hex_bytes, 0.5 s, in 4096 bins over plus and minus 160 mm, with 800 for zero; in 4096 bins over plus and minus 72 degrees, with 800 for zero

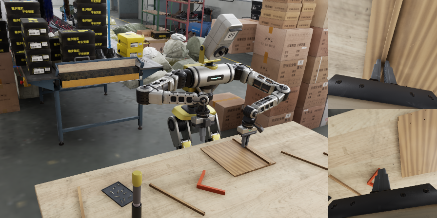R 230 745 1379, 7 99 -13, 88 0 48, 0. L 507 872 1560, 0 100 0, -88 0 -48, 10. Base. Camera 897, 2 39 92, 100 -5 0

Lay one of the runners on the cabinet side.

800800800800800800FFF7FE7FA800800800800FFF800800800
